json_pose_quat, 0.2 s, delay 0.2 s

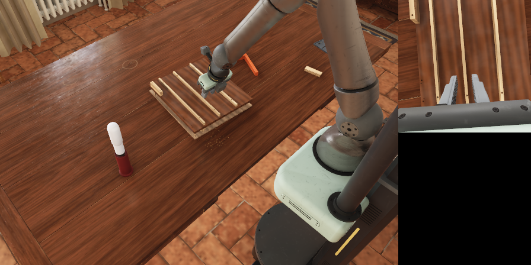R 516 102 108, 34 -3 -94, -10 -99 0, 26. Base. Camera -114 730 963, 47 -43 -77, -68 -73 0
{"arm": {"position": [0.516, 0.102, 0.108], "rotation": [0.009, 0.983, -0.051, 0.175], "gripper": 0.026}, "base": [0.000, 0.000, 0.000]}

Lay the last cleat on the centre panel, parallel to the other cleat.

{"arm": {"position": [0.502, 0.055, 0.118], "rotation": [0.009, 0.980, -0.113, 0.162], "gripper": 0.047}}
